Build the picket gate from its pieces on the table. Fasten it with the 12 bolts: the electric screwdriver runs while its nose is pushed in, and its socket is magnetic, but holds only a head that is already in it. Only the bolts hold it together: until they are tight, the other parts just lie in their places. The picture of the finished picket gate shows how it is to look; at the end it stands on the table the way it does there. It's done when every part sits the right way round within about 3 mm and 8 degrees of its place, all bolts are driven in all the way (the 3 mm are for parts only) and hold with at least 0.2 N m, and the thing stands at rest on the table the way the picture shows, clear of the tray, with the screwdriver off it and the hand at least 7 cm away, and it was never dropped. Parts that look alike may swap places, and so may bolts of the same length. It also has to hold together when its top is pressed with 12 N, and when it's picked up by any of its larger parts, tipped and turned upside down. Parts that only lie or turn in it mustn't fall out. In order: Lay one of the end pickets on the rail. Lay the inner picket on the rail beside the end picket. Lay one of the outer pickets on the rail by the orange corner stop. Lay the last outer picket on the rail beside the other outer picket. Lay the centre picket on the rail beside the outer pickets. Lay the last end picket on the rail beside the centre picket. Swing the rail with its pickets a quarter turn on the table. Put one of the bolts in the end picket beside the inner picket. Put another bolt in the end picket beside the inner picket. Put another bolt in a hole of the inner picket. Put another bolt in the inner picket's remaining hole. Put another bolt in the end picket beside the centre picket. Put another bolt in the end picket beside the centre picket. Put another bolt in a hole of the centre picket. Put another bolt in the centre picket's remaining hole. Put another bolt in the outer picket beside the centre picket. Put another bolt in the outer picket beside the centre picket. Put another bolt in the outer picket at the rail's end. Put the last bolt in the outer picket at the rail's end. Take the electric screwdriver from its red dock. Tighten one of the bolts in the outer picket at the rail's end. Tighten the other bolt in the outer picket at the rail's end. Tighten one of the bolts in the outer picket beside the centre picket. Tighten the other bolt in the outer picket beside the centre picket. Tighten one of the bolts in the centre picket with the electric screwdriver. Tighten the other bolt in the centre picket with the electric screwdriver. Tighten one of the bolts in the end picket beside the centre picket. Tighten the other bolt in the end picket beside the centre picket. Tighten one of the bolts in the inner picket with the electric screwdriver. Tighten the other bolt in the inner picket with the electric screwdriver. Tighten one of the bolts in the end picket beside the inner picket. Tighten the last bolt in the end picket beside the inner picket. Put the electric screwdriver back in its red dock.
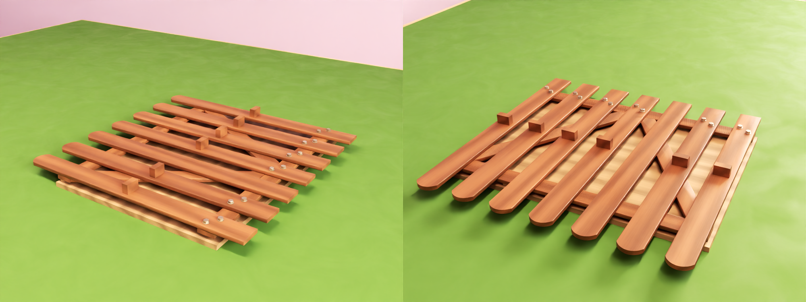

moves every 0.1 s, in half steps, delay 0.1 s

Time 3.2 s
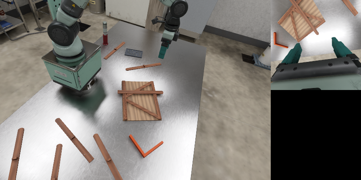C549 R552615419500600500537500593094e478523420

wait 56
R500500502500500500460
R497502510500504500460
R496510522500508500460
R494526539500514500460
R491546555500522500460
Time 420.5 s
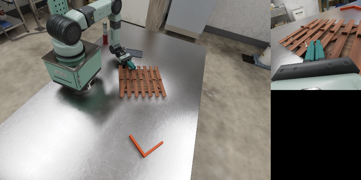C549 R522685463568520430428500430006e475593500

R500502502500500500514
R500502502500500500506
hold
hold
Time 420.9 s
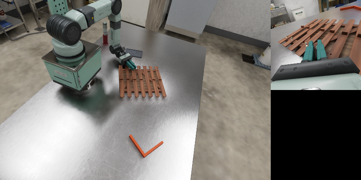C549 R522686463568520430428500431019e475593500

hold
hold
hold
hold
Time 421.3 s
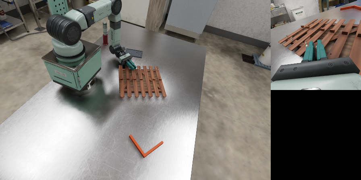C549 R522686463568520430428500430012e475593500

hold
hold
hold
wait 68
R500496500
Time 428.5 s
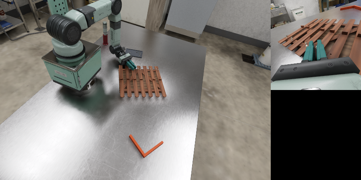C549 R522686463568520430428500430012e475593500

R500484500
R502476502502498502500
R511472507502496504500
R526472518505492506500
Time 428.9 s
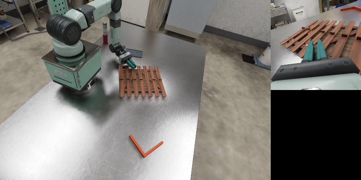C549 R522682463569521430429500430012e475590500

R545476532509486509500
R559480544514480515500
R567484550516474519500
R565490552516472521500
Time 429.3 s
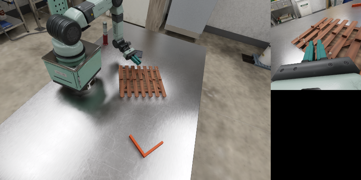C549 R532677471574532441437500422012e476580497

R559494550514472523500
R553494551514470523500
R549494549512470523500
R543494548512470523500
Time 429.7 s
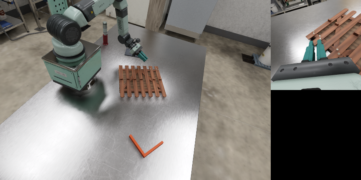C549 R544676481578549461455500411012e480570491

R533494547511472525500
R526496544509472525500
R520496544509470525500
R512498541507470525500
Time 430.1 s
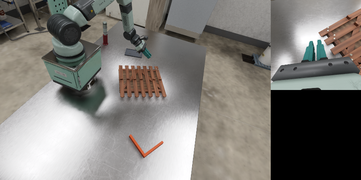C549 R551675491574564480474499404012e484562483

R508498541505472526500
R500500540505472526500
R494500539503472526500
R487502535501472528500
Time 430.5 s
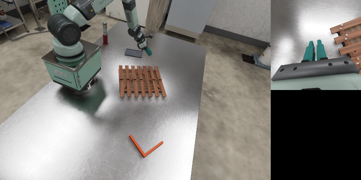C549 R552675499563578497495500400012e487557478

R481504534499472528500
R475504535499472526500
R467504533498472524500
R459504530496472524500
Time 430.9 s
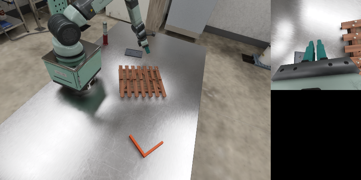C549 R548675507546588507515500401012e488555474

R452504527493470527500
R444506528493470527500
R438506526492470525500
R430508525490470525500
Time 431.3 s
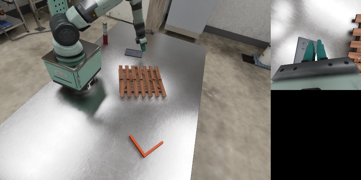C549 R537676513528596510535500406012e497556463

R426512523488472525500
R422514524488472523500
R420516522488474521500
R425518517488478517500
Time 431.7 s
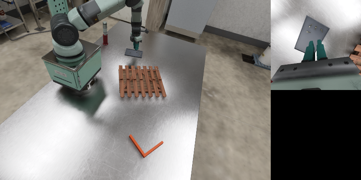C549 R521679518510599506553500415012e502561459

R439520514489482513500
R457522510493488509500
R480520504496494504500
R494516501
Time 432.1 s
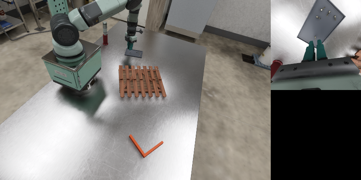C549 R510683520501600500562499422012e502566463

hold
hold
R500500500
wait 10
R502504500
R504508502500502500500
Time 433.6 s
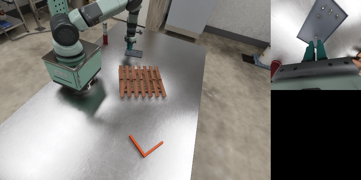C549 R510684520500600500563500422012e502567464

R511516507500508500500
R517520512500514500500
R519522512500514500500
R519522512500514500500
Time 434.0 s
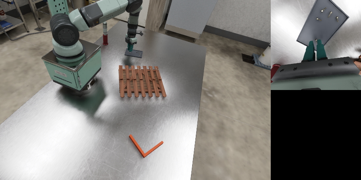C549 R512687522500600500558500419012e503571465

R513520507
R504514504502504500500
R500510502
R500510500500500500500
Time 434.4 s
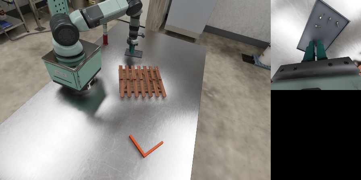C549 R515691523500600500553500415012e504575466

R502510500
R500506498
R500502498
hold
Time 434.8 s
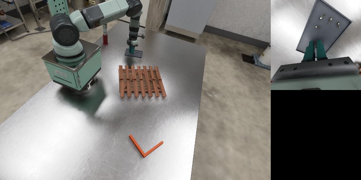C549 R515693523500600500553500415012e504576467

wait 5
R500502500500500500488
hold
R500500500
hold
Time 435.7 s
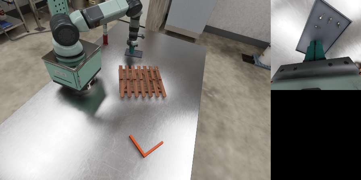C549 R515693523500600500553500415006e504576467

hold
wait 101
R500492500
R500478500
R510460497502504498500
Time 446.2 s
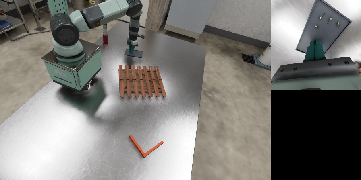C549 R515692523500600500553500415006e504576467

R521446490505510493500
R538444480509516485500
R552450473510522479500
R555458468510526477500
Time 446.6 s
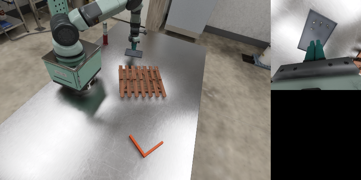C549 R520682520508600504546500411006e502566463

R553464465510528475500
R549472463509528473500
R546476461507528473500
R540478462505528471500
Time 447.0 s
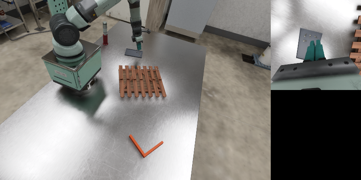C549 R531675513527596508527500404006e496554463

R534480460503526472500
R528482461503526472500
R524484459501528474500
R518484458501528472500e452500545
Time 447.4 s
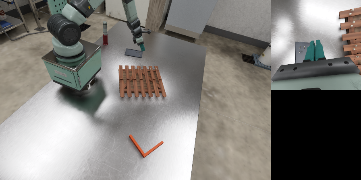C549 R538671504546589504508500400006e482548475

R512486457499528472500
R506488459499528472500
R504492459497528472500
R500494458495528472500
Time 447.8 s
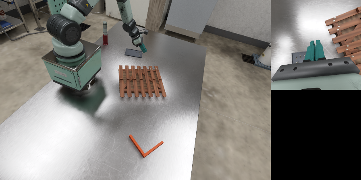C549 R540668496562578493488500401006e475548481

R494496456493528473500
R488498457493528473500
R484500457491528473500
R480502458489528475500
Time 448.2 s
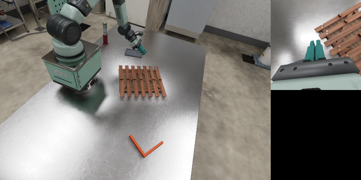C549 R539667487573564476469500405006e472552487

R474502460487528475500
R468506461487528475500
R464510459487528475500
R459514456486526477500
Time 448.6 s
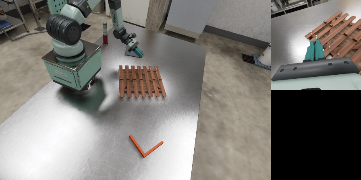C549 R533668478577547456450500413006e468561494

R457514456484526477500
R454522458482526480500
R452530459482526480500
R461538468486520485500
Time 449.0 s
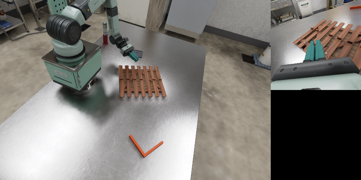C549 R524672469573529438435500424006e465573501

R472544479491514491500
R485540487495508494500
R493530495
R500516498
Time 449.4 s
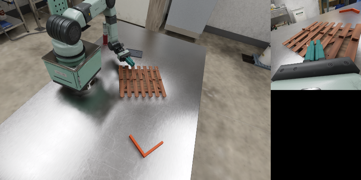C549 R519680465568520430428500430006e465587505

hold
hold
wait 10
R498502502
R498504502
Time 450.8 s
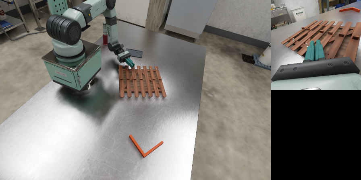C549 R519681465568520430428500430006e465589505

R498506502
hold
R500504500
R500504500
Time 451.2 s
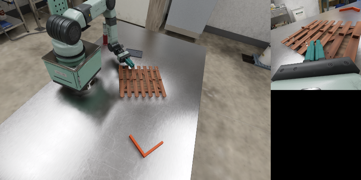C549 R519682465568520430428500430006e465590505

R500506500
hold
R500502500
R500502500
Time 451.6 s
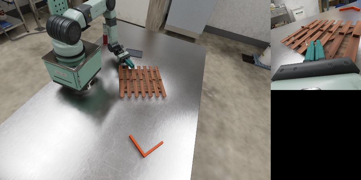C549 R519683465568520430428500430006e465591505

R500504500
hold
hold
hold
hold
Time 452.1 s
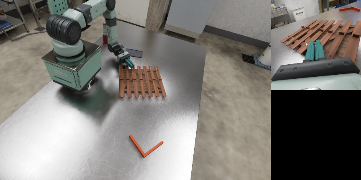C549 R519683465568520430428500430006e465591505

hold
hold
hold
hold
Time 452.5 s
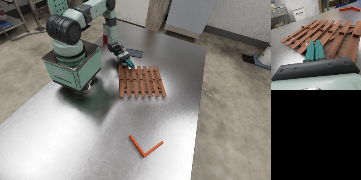C549 R519683465568520430428500430006e465591505

hold
hold
hold
hold
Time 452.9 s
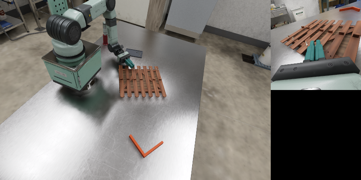C549 R519683465568520430428500430006e465591505

hold
hold
hold
hold
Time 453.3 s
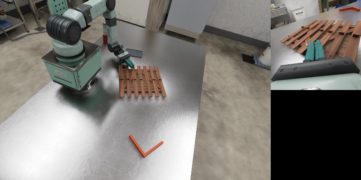C549 R519683465568520430428500430006e465591505

hold
hold
hold
hold
hold
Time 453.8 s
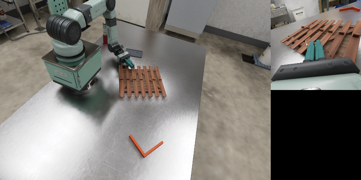C549 R519683465568520430428500430006e465591505

hold
hold
hold
hold
